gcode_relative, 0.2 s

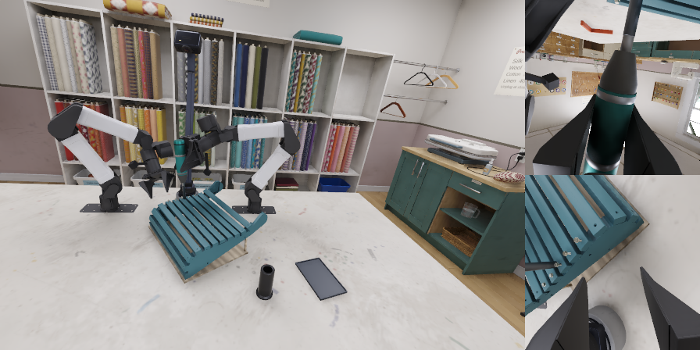R 113 -94 103, 49 39 -78, 7 -91 -42, 62. L 142 -6 221, 63 -72 -29, 77 64 7, 37. Camera 990 135 556, -91 18 -37, 15 98 11

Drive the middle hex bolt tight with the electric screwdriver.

T1 G91 G1 X0.0 Y0.0 Z0.0 A0.0 B0.0 C0.0 S61.8
T2 G91 G1 X-0.1 Y-0.7 Z7.2 A-0.4 B0.0 C0.0 S27.4
